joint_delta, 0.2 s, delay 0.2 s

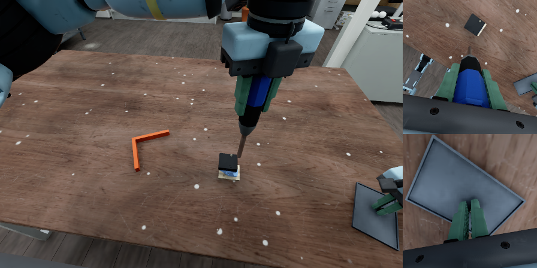R joints 125 75 -115 107 -95 70 -78, 444 -435 776, 0 0 -100, 93 36 0, 6. L joints 140 5 -83 84 -71 100 -78, 457 -41 1070, 0 0 -100, 36 -93 0, 33. Torso joints 365. Base. Head 8 48. Camera 207 11 1264, 66 9 -74, 14 -99 0

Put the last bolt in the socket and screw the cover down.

R500501500499500500498515 L501500501499501501500467 B500500500
